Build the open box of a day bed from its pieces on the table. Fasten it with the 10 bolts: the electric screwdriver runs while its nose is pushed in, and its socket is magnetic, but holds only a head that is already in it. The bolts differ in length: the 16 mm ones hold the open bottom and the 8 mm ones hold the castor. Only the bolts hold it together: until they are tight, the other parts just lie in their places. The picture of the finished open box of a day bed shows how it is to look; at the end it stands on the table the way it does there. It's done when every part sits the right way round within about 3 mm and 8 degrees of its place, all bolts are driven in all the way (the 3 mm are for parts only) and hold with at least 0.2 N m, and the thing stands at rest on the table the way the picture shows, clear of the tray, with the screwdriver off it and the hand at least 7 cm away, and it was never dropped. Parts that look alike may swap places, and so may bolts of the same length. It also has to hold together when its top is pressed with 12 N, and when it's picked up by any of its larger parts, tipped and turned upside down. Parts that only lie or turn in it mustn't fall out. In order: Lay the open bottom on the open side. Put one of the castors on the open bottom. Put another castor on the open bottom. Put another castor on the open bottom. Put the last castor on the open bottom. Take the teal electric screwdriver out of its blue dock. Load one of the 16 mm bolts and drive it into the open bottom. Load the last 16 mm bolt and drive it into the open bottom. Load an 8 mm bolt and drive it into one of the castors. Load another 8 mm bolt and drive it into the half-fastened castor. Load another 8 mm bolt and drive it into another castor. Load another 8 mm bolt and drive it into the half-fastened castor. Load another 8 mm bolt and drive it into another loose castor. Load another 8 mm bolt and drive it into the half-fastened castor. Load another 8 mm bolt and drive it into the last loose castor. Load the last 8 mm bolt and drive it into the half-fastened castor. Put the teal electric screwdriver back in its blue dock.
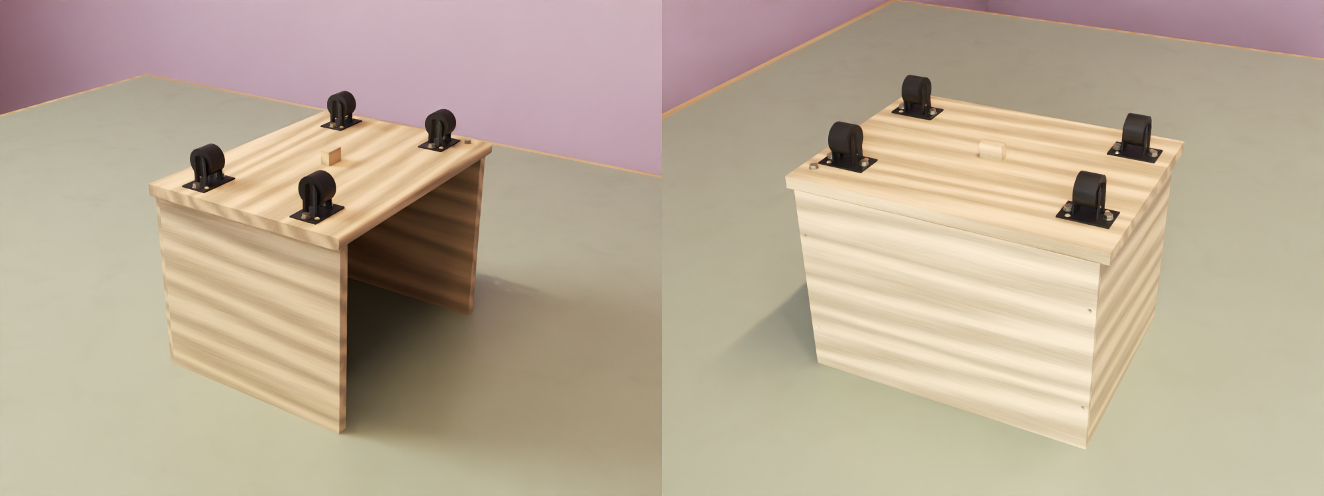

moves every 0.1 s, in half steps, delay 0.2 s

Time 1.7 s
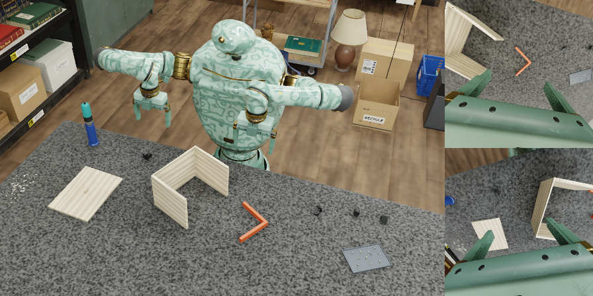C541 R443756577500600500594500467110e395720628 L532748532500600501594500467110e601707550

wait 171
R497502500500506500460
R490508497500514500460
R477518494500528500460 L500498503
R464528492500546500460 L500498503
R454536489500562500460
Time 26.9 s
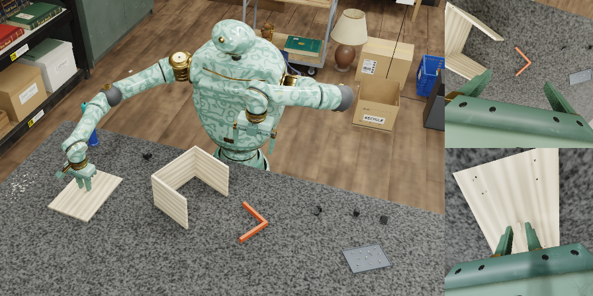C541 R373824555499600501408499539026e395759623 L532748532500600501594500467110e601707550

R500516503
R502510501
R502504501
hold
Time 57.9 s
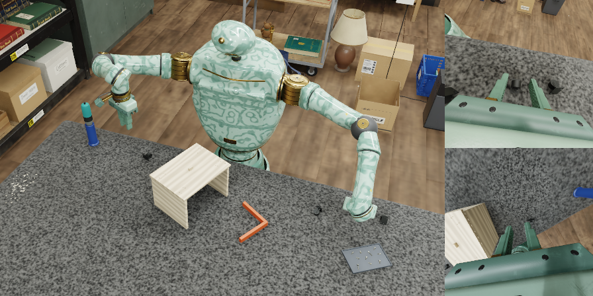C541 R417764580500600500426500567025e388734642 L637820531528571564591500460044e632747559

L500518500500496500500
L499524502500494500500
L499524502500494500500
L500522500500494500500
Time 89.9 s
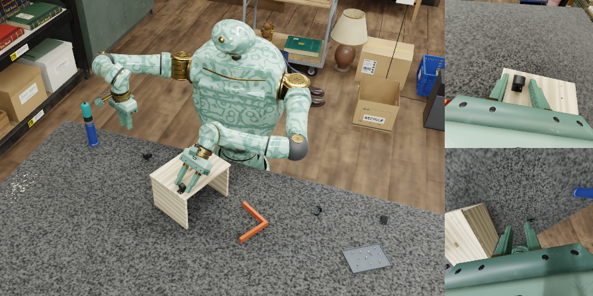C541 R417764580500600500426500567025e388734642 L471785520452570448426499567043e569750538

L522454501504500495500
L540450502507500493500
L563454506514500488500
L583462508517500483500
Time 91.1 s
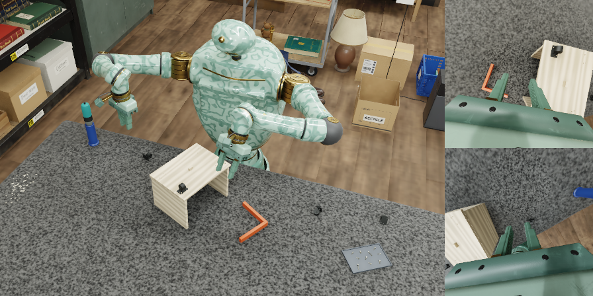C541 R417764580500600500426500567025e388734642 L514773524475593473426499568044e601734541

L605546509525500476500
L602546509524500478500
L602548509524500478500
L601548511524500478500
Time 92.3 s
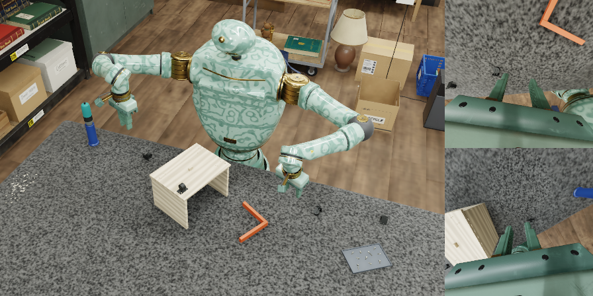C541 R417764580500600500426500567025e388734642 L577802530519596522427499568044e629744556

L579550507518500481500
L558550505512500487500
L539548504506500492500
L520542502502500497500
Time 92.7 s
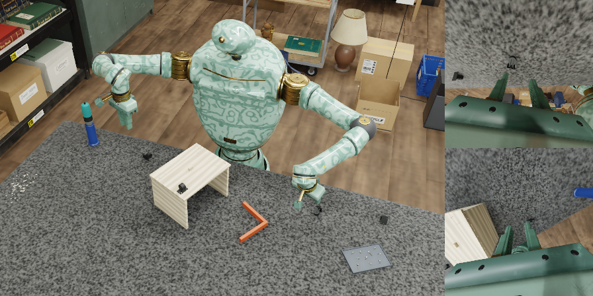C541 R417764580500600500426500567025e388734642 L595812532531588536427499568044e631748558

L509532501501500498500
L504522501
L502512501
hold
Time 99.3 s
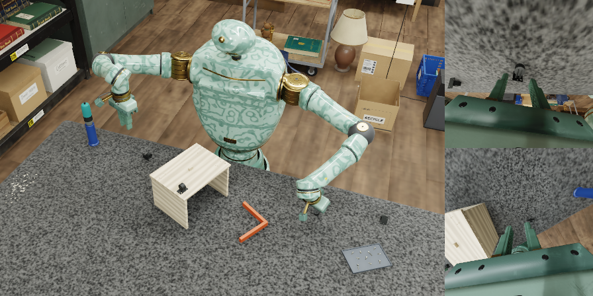C541 R417764580500600500426500567025e388734642 L599824532534586537427499569044e630752557

L502522501498502499500
L500516500
L499510502500502500500
hold
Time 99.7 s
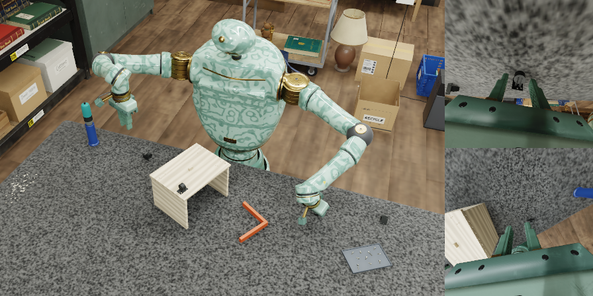C541 R417764580500600500426500567025e388734642 L600829532535586536428500570044e629754557

hold
L502498501499500502460
L502498501499500502460
L500500500500500500473
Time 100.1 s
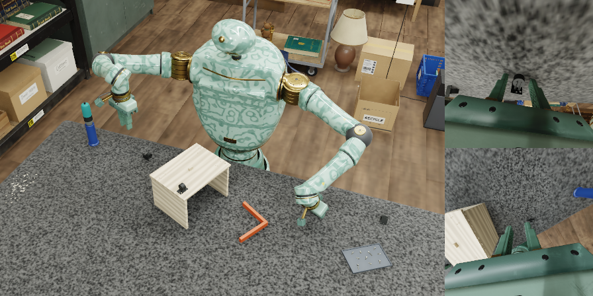C541 R417764580500600500426500567025e388734642 L599829532535586536429500570042e629754557

hold
hold
hold
hold
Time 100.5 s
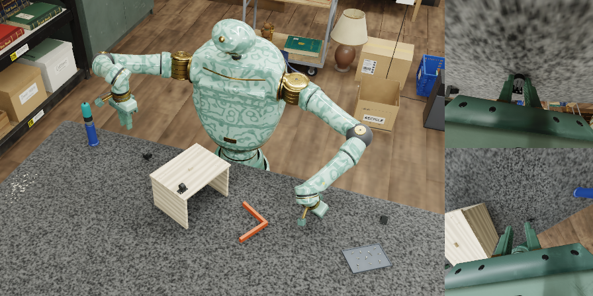C541 R417764580500600500426500567025e388734642 L599829532535586536429500570022e629754557

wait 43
L502498501
L502492501
L499484502
L494470501499500502500
L490458500496500502500
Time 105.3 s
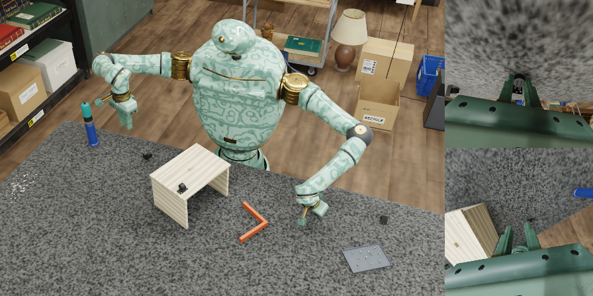C541 R417764580500600500426500567025e388734642 L599828532535586536429499570022e630753557

L472452497490500507500
L450452494484500516500
L427456492476500522500
L412460489469500529500
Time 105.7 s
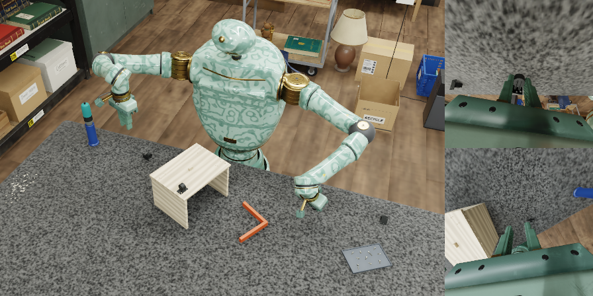C541 R417764580500600500426500567025e388734642 L593819531530591529429500570022e631749558

L403464487465498532500
L402464486465498534500
L399464486465500534500
L397464485463500535500
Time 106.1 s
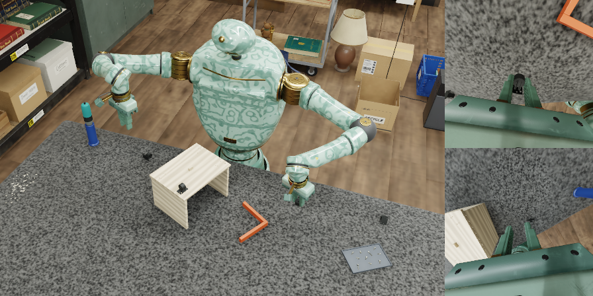C541 R417764580500600500426500567025e388734642 L574811528509599507428502570022e632748558

L397462485463500535500
L397458485464500536500e488498489
L396456487464500536500
L399456486463500538500
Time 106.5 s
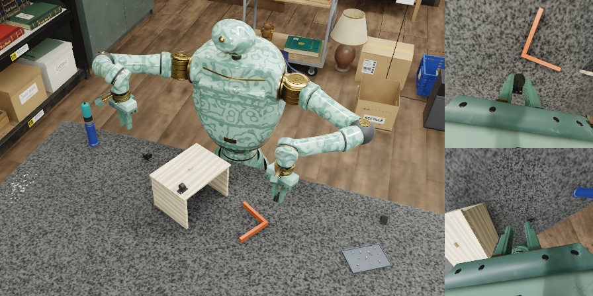C541 R417764580500600500426500567025e388733642 L552803524486597481428503569022e629748556

L399454486463500538500
L399454486464500536500
L399452486463500535500
L398452488463500535500
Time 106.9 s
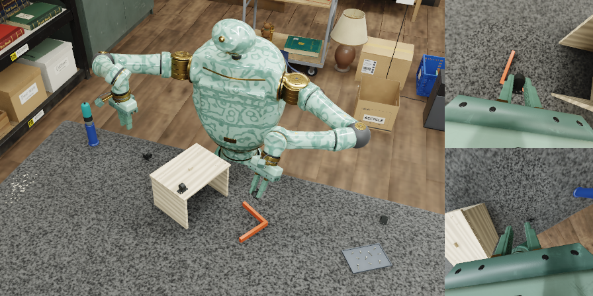C541 R417764580500600500426500567025e388733642 L531793521463583457427502568022e623751552

L399452489463500538500
L401454490464500536500
L403452492464500536500
L404450493463500535500
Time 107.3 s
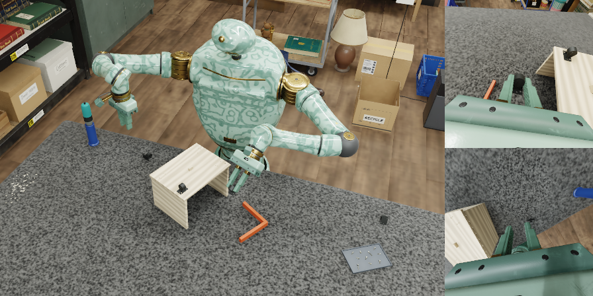C541 R417764580500600500426500567025e388733642 L510783518446558439426502567022e612758546

L411452493465500534500
L421458493468500531500
L442468495476502522500
L461480499484502516500e467514494
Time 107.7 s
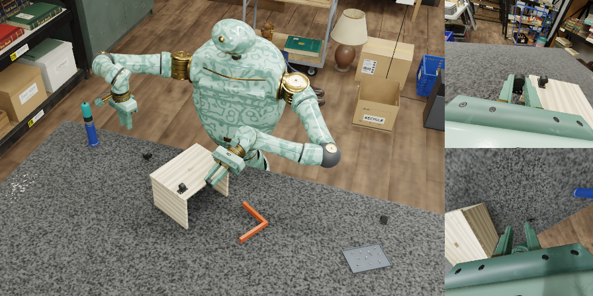C541 R417764580500600500426500567025e388733642 L491773516436528429426501567022e597767543

L481490499491500509500
L494496498
hold
hold
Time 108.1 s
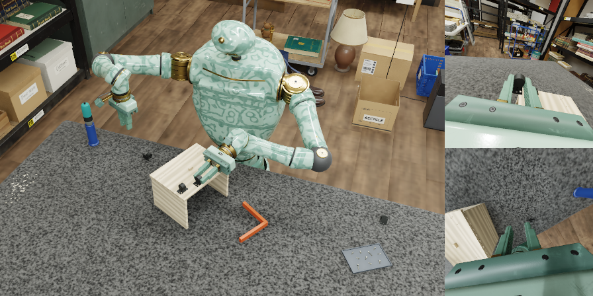C541 R417764580500600500426500567025e388734642 L486770516434518427426500567022e593769542

hold
hold
hold
B499500500
B492501500
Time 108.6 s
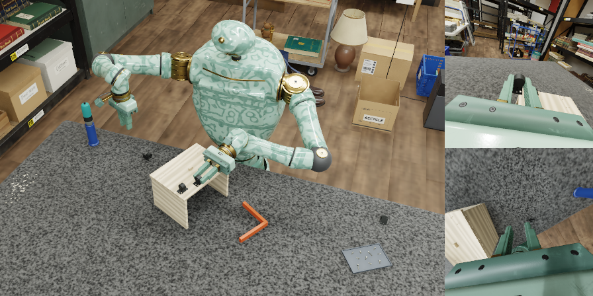C541 R417764580500600500426500567025e388734642 L486770516434518427426500567022e593769542

B479502500
B464502500
B451503500
B444504500
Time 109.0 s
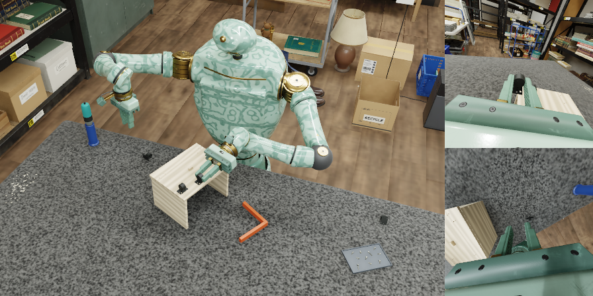C541 R419764584500600500426500567025e389734645 L488771520434518427426500567022e595769546

B441504499
B446504499
B452504500
L500500500 B463503500
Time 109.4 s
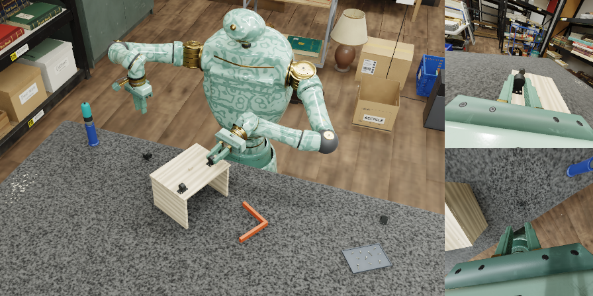C541 R430764610500600500426500567025e400734671 L498770545434518427426500568022e606769571

B477501500
hold
hold
hold
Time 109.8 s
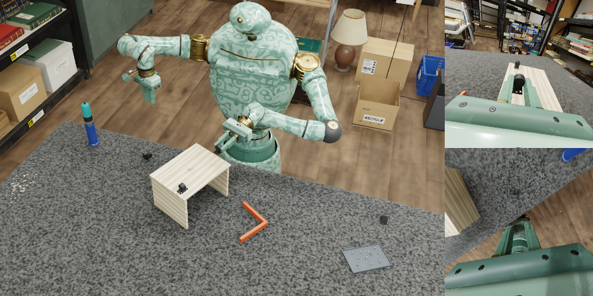C541 R434764619500600499426500567025e405734681 L503770556434517427426500568022e610769581

hold
hold
hold
hold
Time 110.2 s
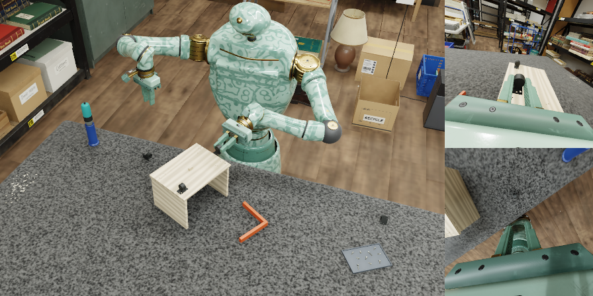C541 R434764619500600500426500567025e405734681 L502770555434518427426500568022e610769581

hold
hold
hold
hold
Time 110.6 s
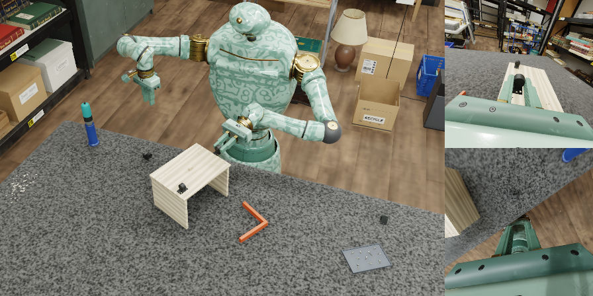C541 R434764619500600500426500567025e405734681 L502770555434518427426500568022e610769581

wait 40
L502506501
L502516501
L500528500
L501538498
L501542498
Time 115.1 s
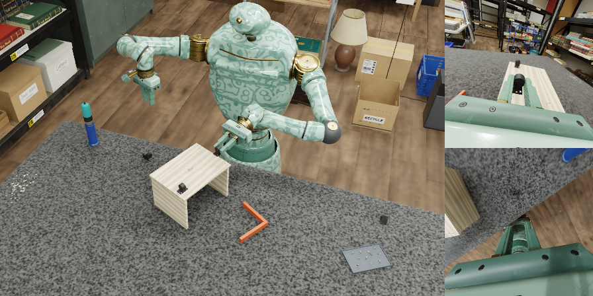C541 R434764619500600500426500567025e405734681 L502773555434518427426500567022e610770582

L501538498
L502526501
L500516503
L502510501
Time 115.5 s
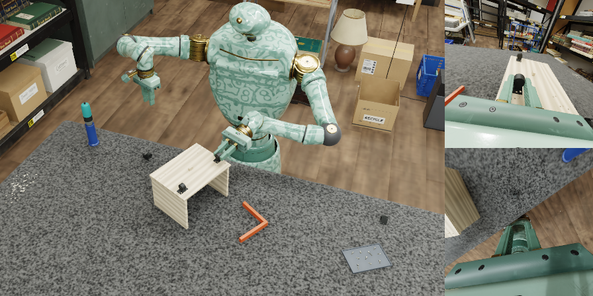C541 R434764619500600500426500567025e405734681 L502780554434518427426500567022e611774583

hold
hold
hold
hold
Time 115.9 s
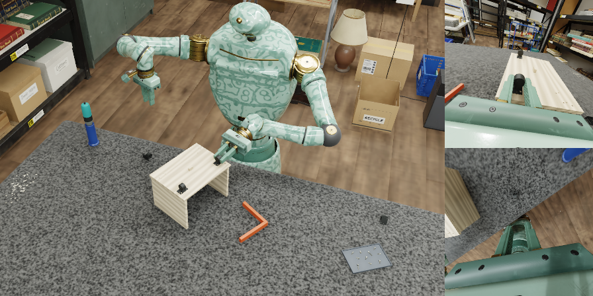C541 R434764619500600500426500567025e405734681 L503783554434518427426500568022e611775584

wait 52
L500500503
L499502502499500502500
L499504502
L500506500499500502500
L502506501
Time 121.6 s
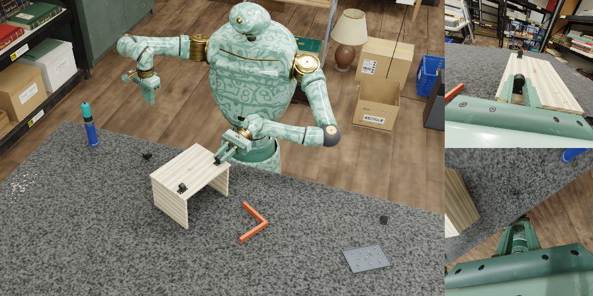C541 R434764619500600500426500567025e405734681 L502783554433517427426500567022e611776584

hold
hold
L502500501
hold
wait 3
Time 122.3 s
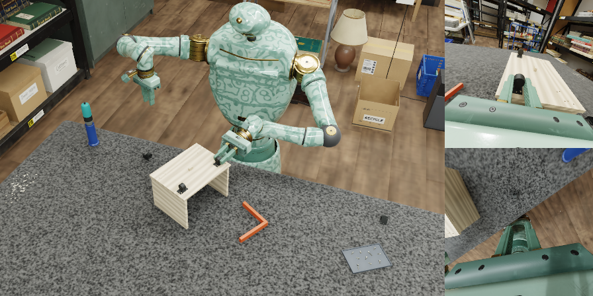C541 R434764619500600500426500567025e405734681 L502784554433516427426500568022e611776584

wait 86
L502500501500500500520
hold
hold
hold
hold
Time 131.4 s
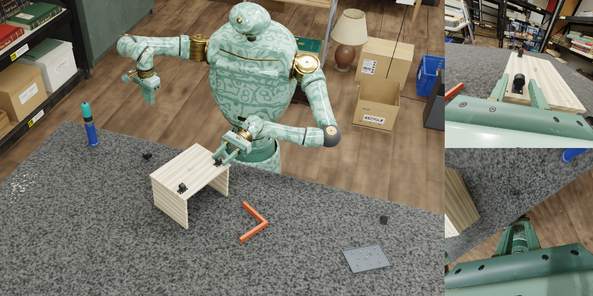C541 R434764619500600500426500567025e405734681 L503784554433517427426500568042e611776584

L499492502
L499484502
L500470500502500501500
L504458501503500502505
L514444498510496507500
L525436496521492512500
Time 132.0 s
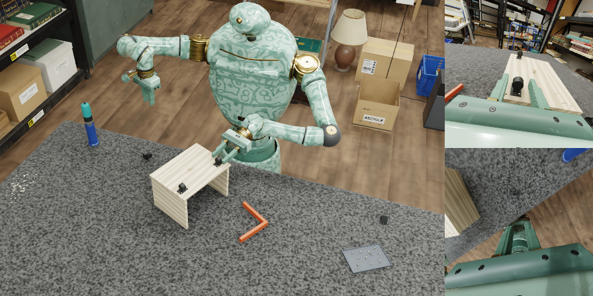C541 R434764619500600500426500567025e405734681 L503780554433517427426499568042e611774583

L544438490535488520500
L565448485545484527505e548468502
L584470482552480530500
L594492482554478531500
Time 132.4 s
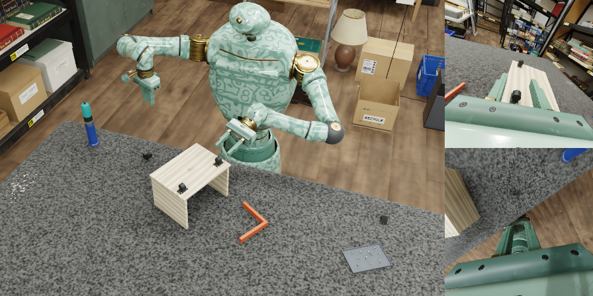C541 R434764619500600500426500567025e405734681 L510768553436523427423478560047e617768583

L601512479553476533500
L604524479553474533500
L602530478551470532503
L602534478551468532500
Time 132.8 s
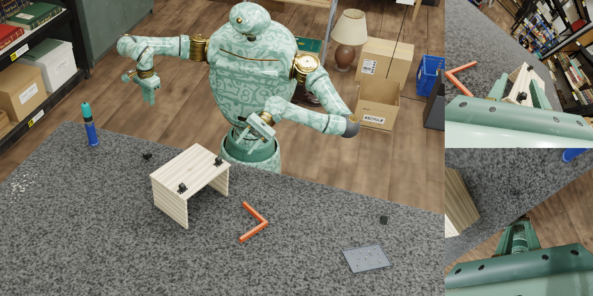C541 R434764619500600500426500567025e405734681 L529767549440536428425442533047e635765590

L602536478549466531494
L604538479551464529500
L604538479548462529500
L601534479546462528500
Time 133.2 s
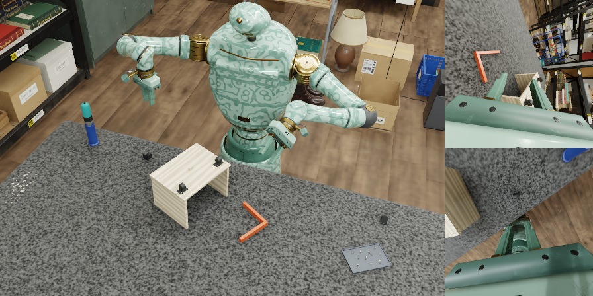C541 R434764619500600500426500567025e405734681 L551775544447549431440421490044e652759602

L602534478545460527500
L602534478545458527500
L601536479543456526500
L601534479541454525500
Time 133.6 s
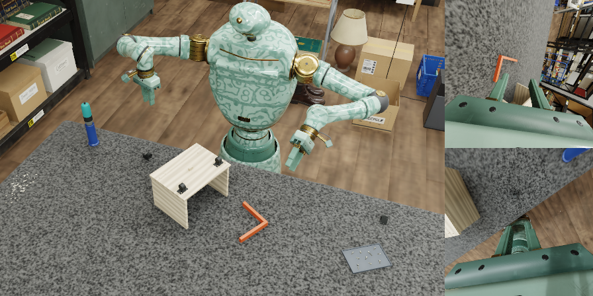C541 R434764619500600500426500567025e405734681 L573783540455561435466421449044e662751613

L604536479540450524500
L606536480538450522500
L604536481538448522500
L602534482536448521500
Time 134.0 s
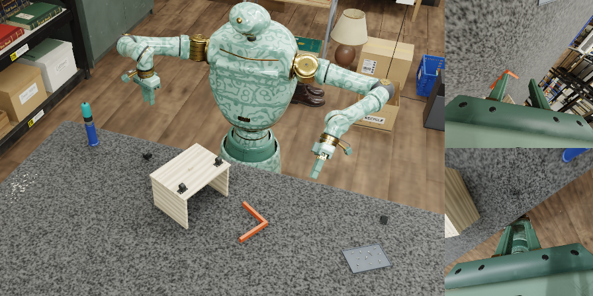C541 R434764619500600500426500567025e405734681 L595790536464572441503438422044e666745621

L602534482533446519500
L604532481532444518500
L604530481529442518500
L602530482528442515500
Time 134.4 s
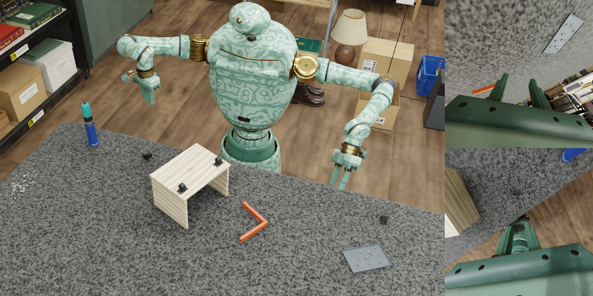C541 R434764619500600500426500567025e405734681 L616798532473581448543462418044e667743623

L602532482527442514500
L604532481527440514500
L603536483523438512500
L595538484520442510500
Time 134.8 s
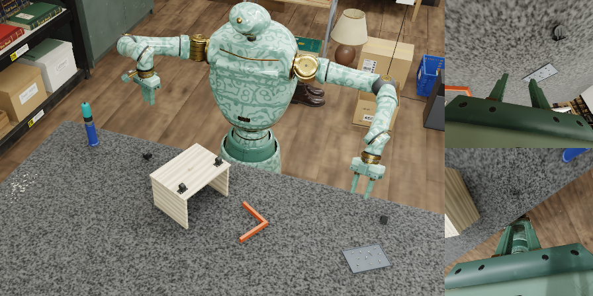C541 R434764619500600500426500567025e405734681 L638805528483588456578485439044e666745621

L579542486517452507500
L563544488512464504500
L539544494507478500500
L521542498503490500500
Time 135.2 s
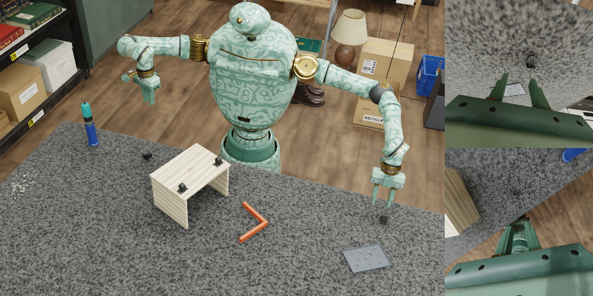C541 R434764619500600500426500567025e405734681 L657813525490593465596499472044e663751615

L507532497e494506491
L501520498
L500508500
hold
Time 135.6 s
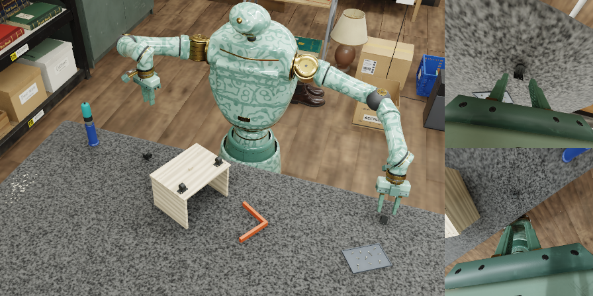C541 R434764619500600500426500567025e405734681 L661821524493594466598500479044e661754613

hold
hold
hold
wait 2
L500500500
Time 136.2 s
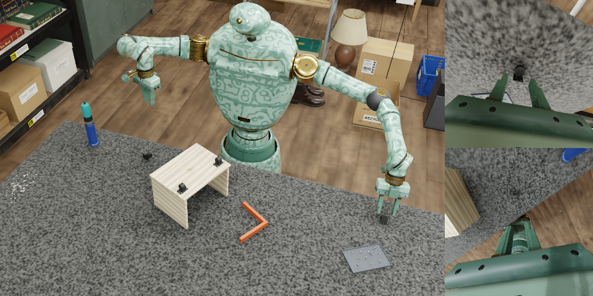C541 R434764619500600500426500567025e405734681 L661822524493594466598500479044e661754613

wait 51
L500504500
L500510500
L500518500
L500524500
L500524500500502500500
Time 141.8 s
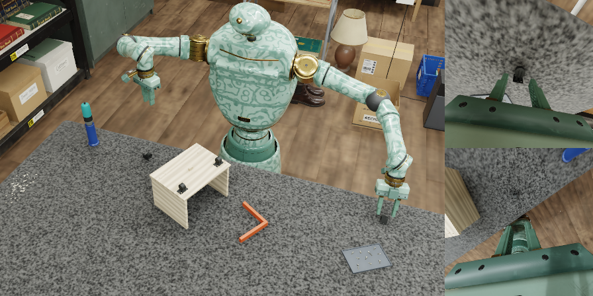C541 R434764619500600500426500567025e405734681 L661824524493594466598500479044e661755613

L500522500
L500518500
L500512500
hold
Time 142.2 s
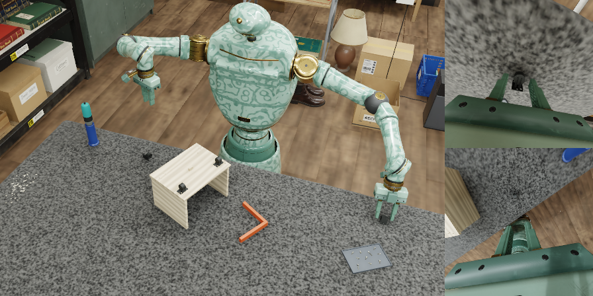C541 R434764619500600500426500567025e405734681 L661829523492594466598500478044e660757612

hold
L500498503500500500460
L500498503500500500460
L500500500500500500460
L500500500500500500490
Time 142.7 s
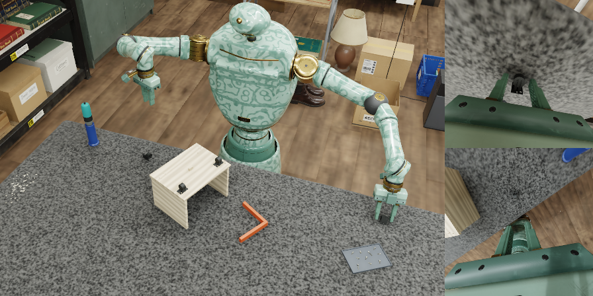C541 R434764619500600500426500567025e405734681 L661830524492594466598500478030e660757612

L500500500500500500490
L500500500500500500490
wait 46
L500498500
L502490501
L499480502500502500500
L492464504498504499500
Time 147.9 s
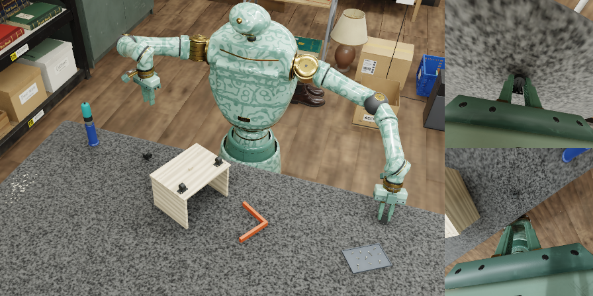C541 R434764619500600500426500567025e405734681 L661829523492594466598500478022e660757612

L481454506497508498500
L463448510492520497500
L443450514488532496500
L422454520484544496500
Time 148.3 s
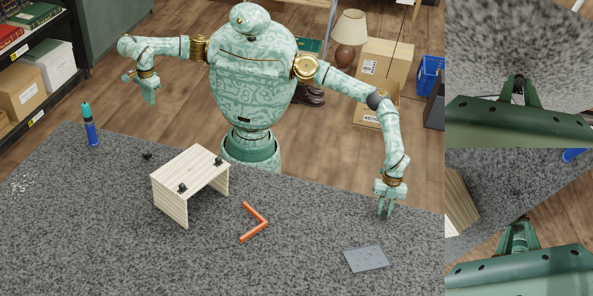C541 R434764619500600500426500567025e405734681 L657821525492593464596497471022e662752615

L408460525480552493500
L403464526477556491500
L398464525474556489500
L397464527474554489500
